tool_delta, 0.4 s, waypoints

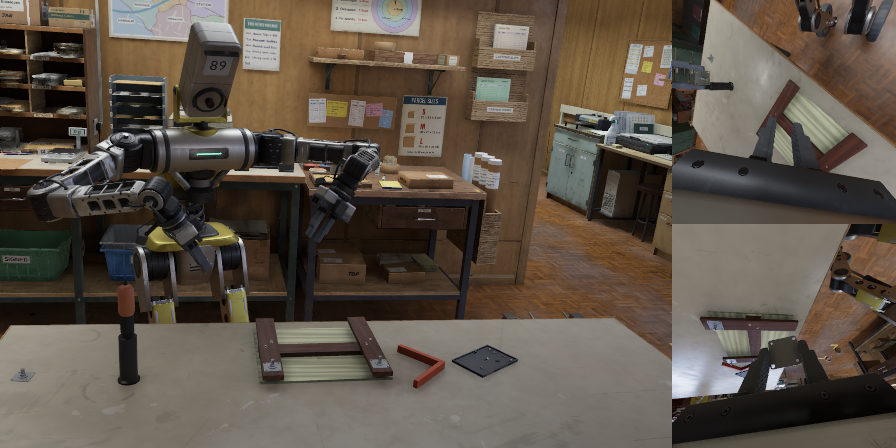R -287 529 1432, 45 85 28, -52 0 86, 39. L -26 494 1596, -48 83 -28, 71 55 43, 22. Base. Camera 1515, 2 28 96, 100 -6 0

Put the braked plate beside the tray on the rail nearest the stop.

R446483571500454499490 L484444548550499500500 B500500500
